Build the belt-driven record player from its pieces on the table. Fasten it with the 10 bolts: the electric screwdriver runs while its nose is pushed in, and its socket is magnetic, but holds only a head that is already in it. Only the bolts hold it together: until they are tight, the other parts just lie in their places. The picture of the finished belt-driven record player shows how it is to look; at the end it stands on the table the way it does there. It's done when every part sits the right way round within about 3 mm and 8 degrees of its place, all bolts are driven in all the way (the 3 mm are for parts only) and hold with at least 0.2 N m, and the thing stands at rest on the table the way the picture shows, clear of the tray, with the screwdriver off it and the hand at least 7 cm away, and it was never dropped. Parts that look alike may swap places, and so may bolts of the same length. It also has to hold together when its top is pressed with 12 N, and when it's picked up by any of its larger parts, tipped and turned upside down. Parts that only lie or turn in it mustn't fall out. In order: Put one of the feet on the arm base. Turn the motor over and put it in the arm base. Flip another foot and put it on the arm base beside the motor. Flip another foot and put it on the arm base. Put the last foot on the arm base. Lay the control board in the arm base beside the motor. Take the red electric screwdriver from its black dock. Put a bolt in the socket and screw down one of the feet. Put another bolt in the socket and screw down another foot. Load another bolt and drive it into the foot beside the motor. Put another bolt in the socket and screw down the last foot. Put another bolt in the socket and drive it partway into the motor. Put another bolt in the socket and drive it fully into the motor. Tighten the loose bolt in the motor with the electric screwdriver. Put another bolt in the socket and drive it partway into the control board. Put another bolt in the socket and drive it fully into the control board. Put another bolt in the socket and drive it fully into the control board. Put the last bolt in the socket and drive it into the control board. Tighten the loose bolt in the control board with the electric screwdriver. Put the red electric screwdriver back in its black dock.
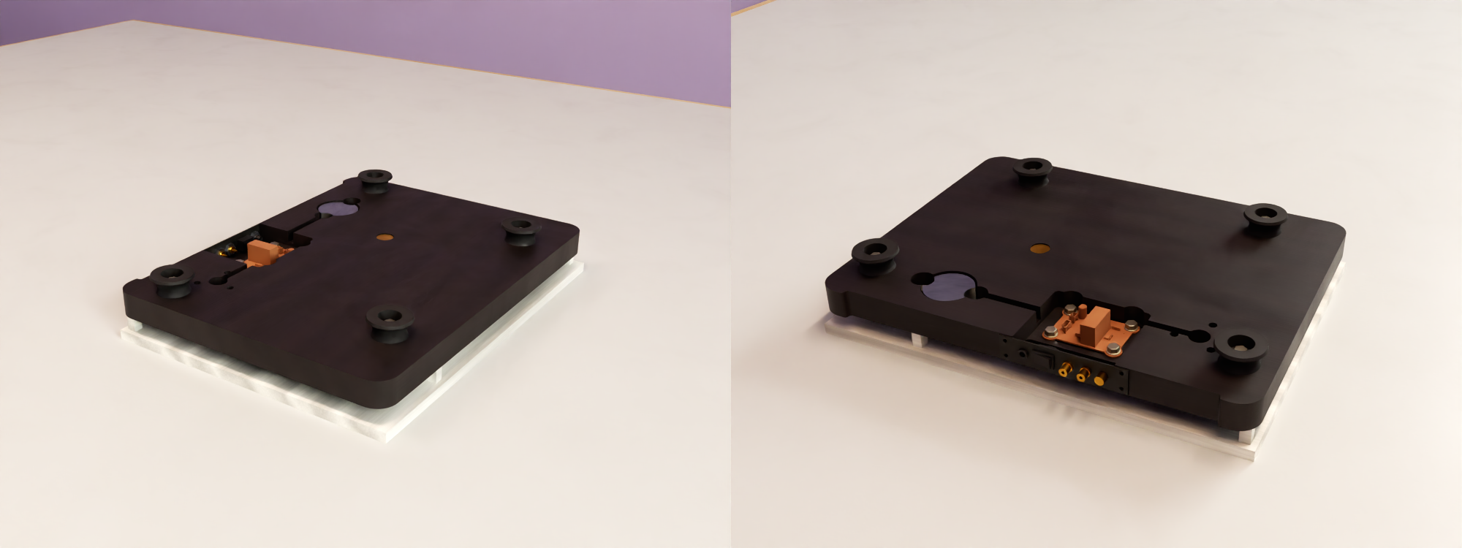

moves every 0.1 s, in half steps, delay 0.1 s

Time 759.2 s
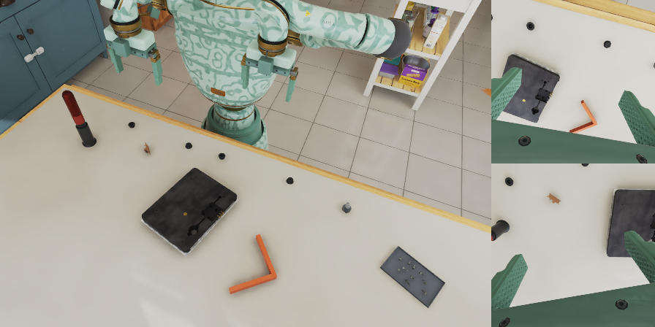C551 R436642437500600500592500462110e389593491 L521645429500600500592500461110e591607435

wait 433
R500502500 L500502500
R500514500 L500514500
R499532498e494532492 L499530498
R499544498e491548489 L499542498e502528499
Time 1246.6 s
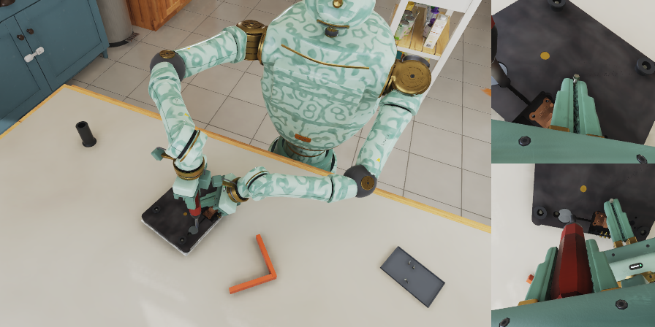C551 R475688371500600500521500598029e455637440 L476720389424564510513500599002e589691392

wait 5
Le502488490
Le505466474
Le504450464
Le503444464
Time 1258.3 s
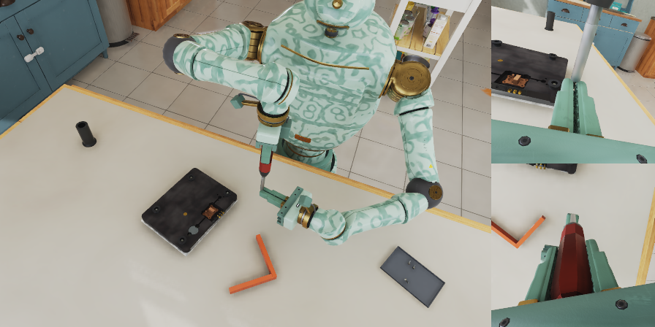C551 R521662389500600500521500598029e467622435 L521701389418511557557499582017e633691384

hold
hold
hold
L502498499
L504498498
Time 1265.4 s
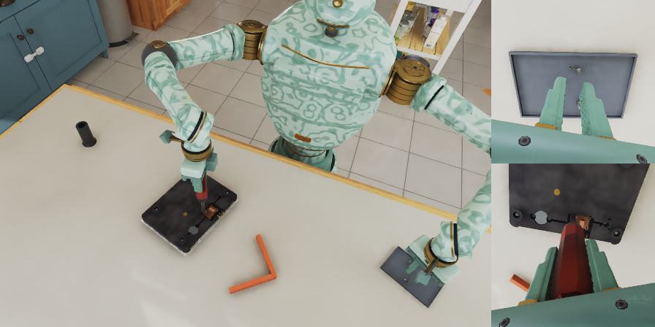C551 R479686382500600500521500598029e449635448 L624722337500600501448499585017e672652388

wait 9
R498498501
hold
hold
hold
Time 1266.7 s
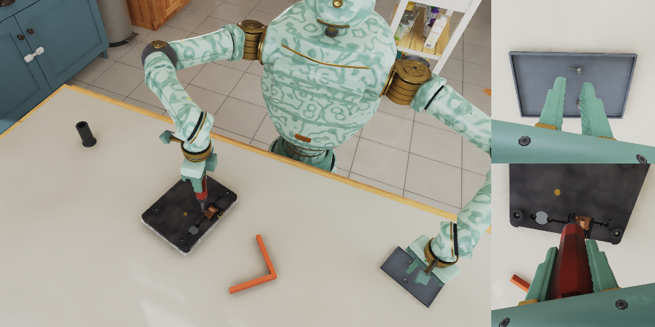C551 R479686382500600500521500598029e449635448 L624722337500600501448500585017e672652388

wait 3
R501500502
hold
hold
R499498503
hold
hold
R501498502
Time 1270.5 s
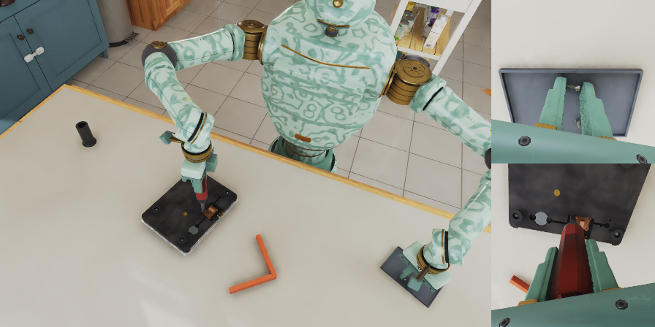C551 R479687382500600500521500598029e448636448 L622728336500600501449499586017e669654386

L500500500500502500509
L498498501500500500497
hold
hold
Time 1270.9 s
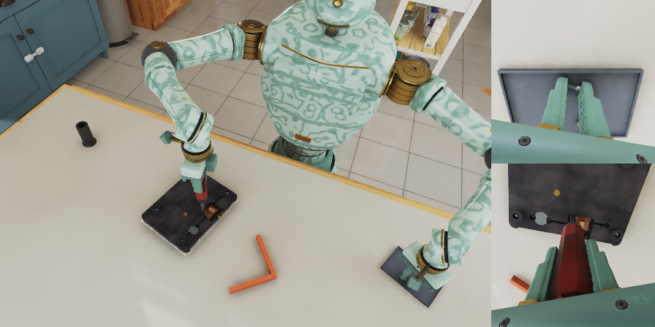C551 R479687382500600500521500598029e448636448 L622728336500600501450499586014e669654386

hold
hold
L502498504
L503498507
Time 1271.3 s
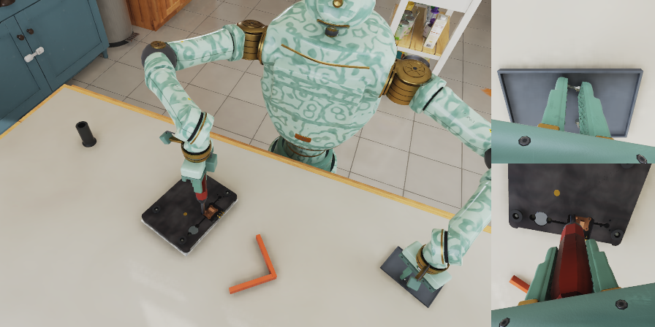C551 R479687382500600500521500598029e448636448 L622728336500600501450499586014e669654387

L503500507
L502500504500500500503
L501500502
L501496502
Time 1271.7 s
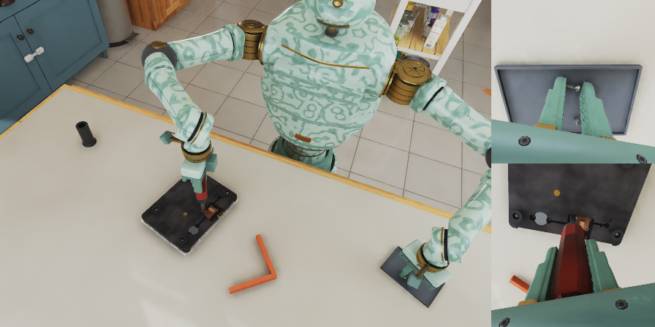C551 R479687382500600500521500598029e448636448 L622728337500600501450499586017e670654387

L500492500500502500500
L500488500500510500500
L500486500500526500500
L502486499500548500500
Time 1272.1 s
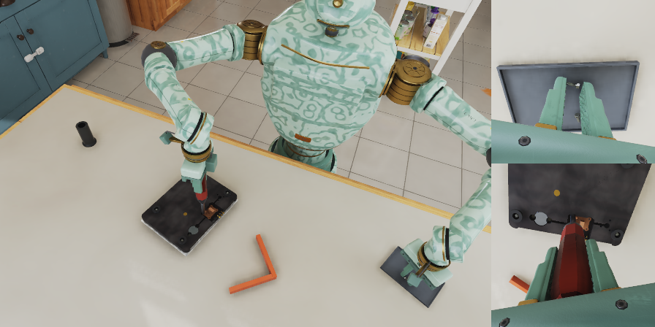C551 R479687382500600500521500598029e448636448 L622726337500600501458500591017e670653387

L502488499500570500500
L501492497500582500500
L500494496500588500500
L500492496500590500497
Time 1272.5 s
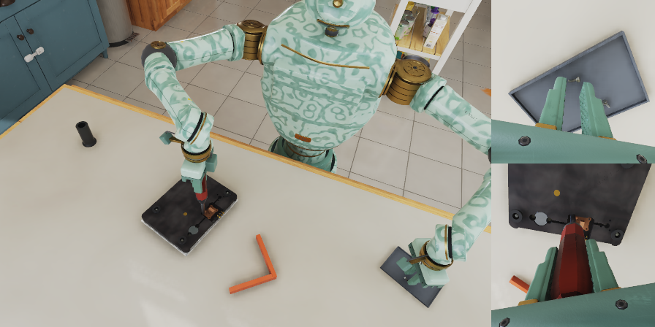C551 R479687382500600500521500598029e448636448 L622724336500600500524500597016e670652387

L501492497500590500509
L503494497500588500497
L503494497500582500500
L501494497500568500500
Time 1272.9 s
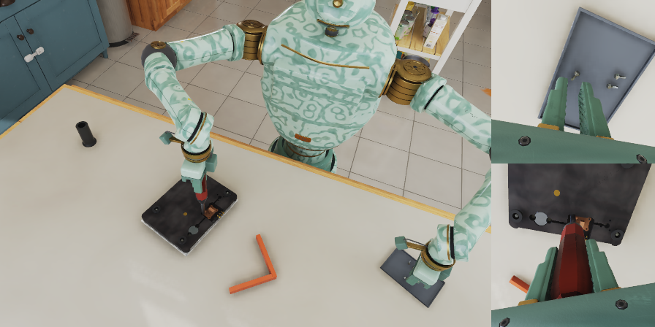C551 R479687382500600500521500598029e448636448 L623723335500600500572500569011e670650387

L501496497500544500497
L500498500500524500500
L500500500500510500503
L500500500500504500500
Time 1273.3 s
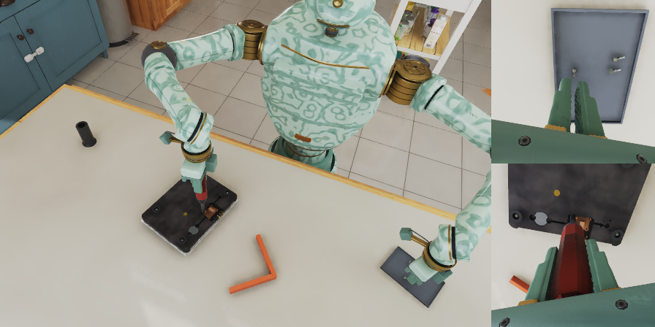C551 R479687382500600500521500598029e448636448 L623723335500600500586500551007e670650387

hold
hold
hold
hold
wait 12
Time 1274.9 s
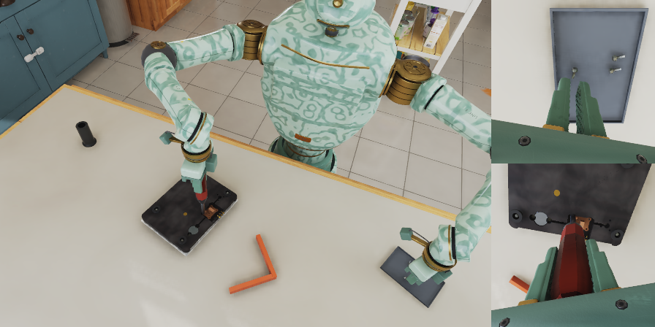C551 R479687382500600500521500598029e448636448 L623723335500600500586500550009e670650387

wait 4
L501506502
L501512502500498500500
L498518501
L498518501500498500500
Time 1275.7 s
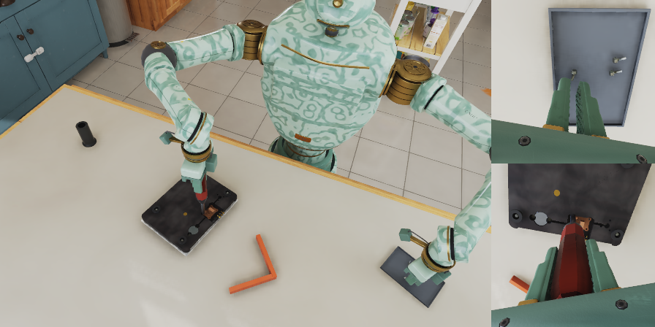C551 R479687382500600500521500598029e448636448 L623726335500600500586500551009e670651386

L500516500
L500512500
hold
L500502500
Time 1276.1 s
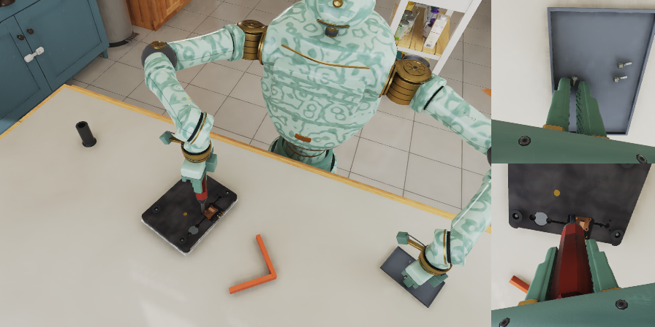C551 R479687382500600500521500598029e448636448 L623728335500600500586500552009e669652386

L501500502500500500497
hold
hold
hold
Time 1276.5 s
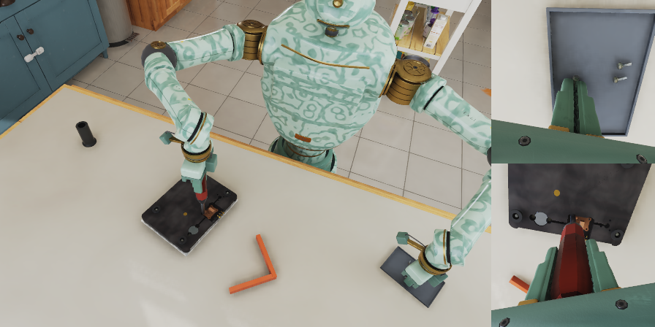C551 R479687382500600500521500598029e448636448 L623728335500600500586500552002e669652386

hold
hold
hold
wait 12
L498490501
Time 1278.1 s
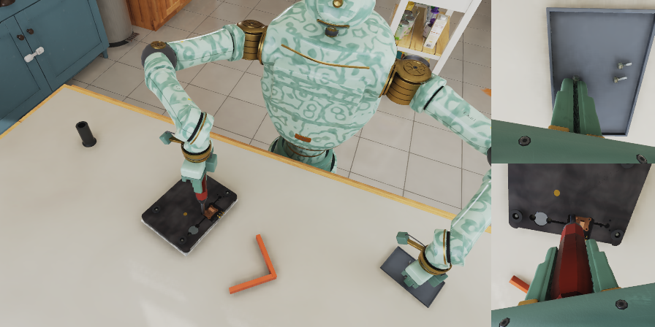C551 R479687382500600500521500598029e448636448 L623728335500600500586500552002e669652386

L496476502
L487456505
L470440512502498504500e498474496
L447442524505494507500
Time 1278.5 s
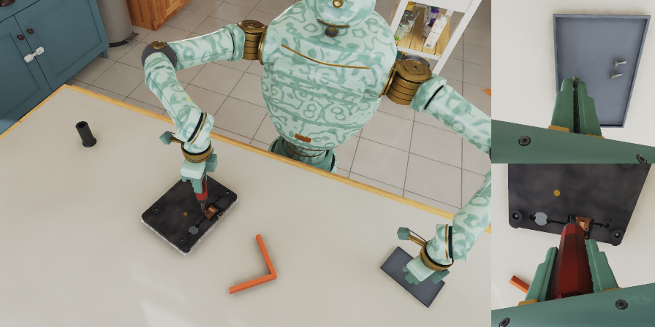C551 R479687382500600500521500598029e448636448 L618718337498600500585501553002e670648386

L425460540509492511500
L412476549512492514500
L407488553512492514500
L405494552512492514500
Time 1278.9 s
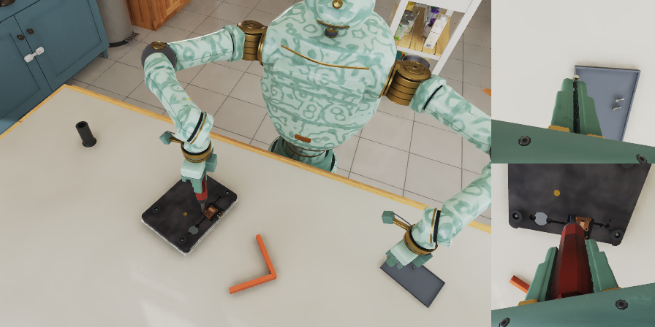C551 R479687382500600500521500598029e448636448 L602713346490599507582504557002e666648383

L403496553513490516500
L401496554513490516500
L400496557513492516500
L399494555513492516500
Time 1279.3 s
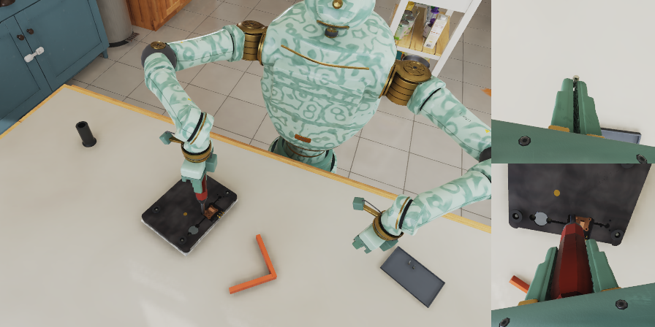C551 R479687382500600500521500598029e448636448 L578712359477596517577507564002e658651379

L400494552513490516500
L398498553515490515500
L398500553515492515500
L398500553513492516500
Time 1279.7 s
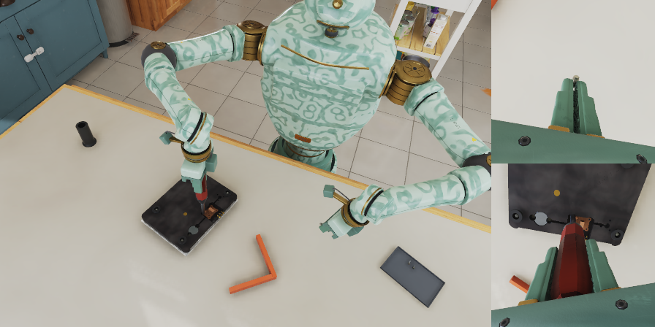C551 R479687382500600500521500598029e448636448 L556712370466591525571508570002e647656374

L401498554513492516500
L403498553514492514500e440526490
L401500549514492514500
L401498548515490515500
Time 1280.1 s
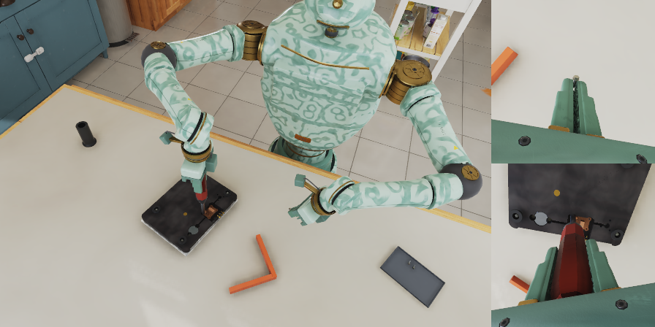C551 R479687382500600500521500598029e448636448 L538712380457585531567507574002e633662372

L402496547515490515500
L403494549515492515500
L402496551515492515500
L400498552516492513500
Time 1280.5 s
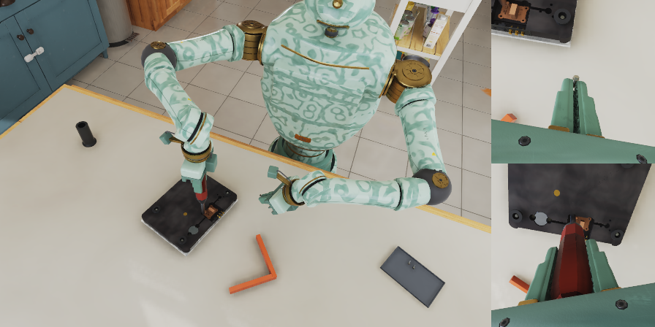C551 R479687382500600500521500598029e448636448 L517711391447576537562504579002e618669373

L397500554516492513500
L399504555514494514500
L404508551512494512500
L418520543508494510500
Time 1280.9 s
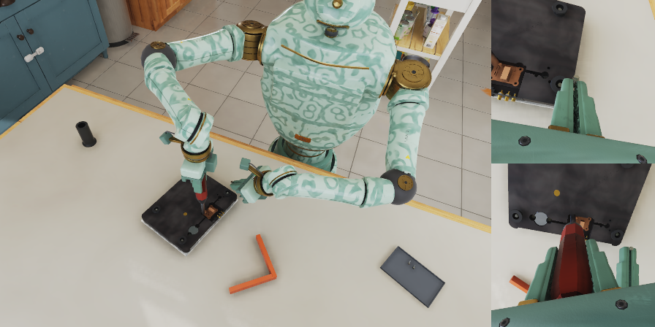C551 R479687382500600500521500598029e448636448 L495711403440567543558500581002e601676379

L439538536504496505500
L462542524
L482534509
L494522502
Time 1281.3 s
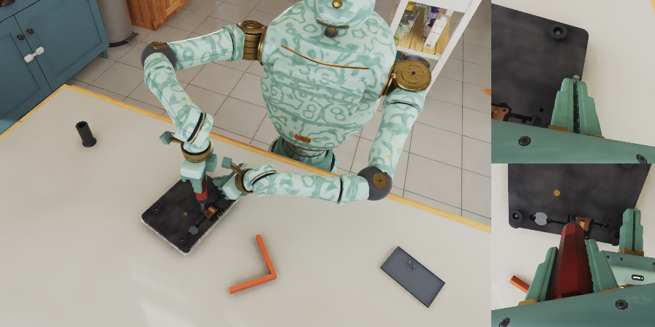C551 R479687382500600500521500598029e448636448 L486719408438565544557500582002e593681384

hold
L500506500500500500500
R500504500
hold
